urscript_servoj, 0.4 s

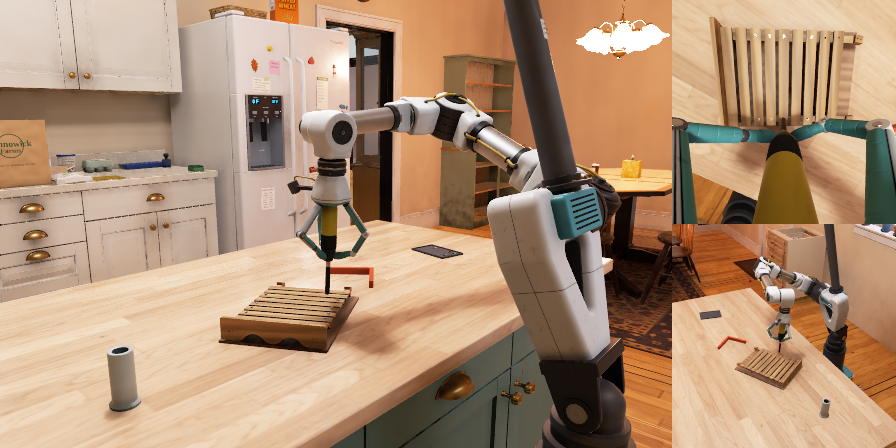R joints 135 13 -102 93 -67 84 -14, 520 91 132, 7 -2 -100, 1 -100 2, 20, tips 0 -17 166, 15 8 166, -13 7 166. Torso joints 148. Base. Camera -239 854 446, 68 -71 -20, -72 -69 -1
servoj([2.3607, 0.2216, -1.7760, 1.6204, -1.1662, 1.4712, -0.2456])
rq_move(226)
set_thumb([0.000, -0.017, 0.166])
set_index([0.015, 0.008, 0.166])
set_middle([-0.013, 0.007, 0.166])
set_torso([0.148])
set_base([0.000, 0.000, 0.0000])

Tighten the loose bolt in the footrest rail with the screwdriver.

servoj([2.3256, 0.2508, -1.7751, 1.6328, -1.1353, 1.4812, -0.2669])
rq_move(247)
set_thumb([0.000, 0.003, 0.153])
set_index([-0.013, -0.009, 0.142])
set_middle([0.006, -0.005, 0.151])
set_base([0.000, 0.000, -0.0001])
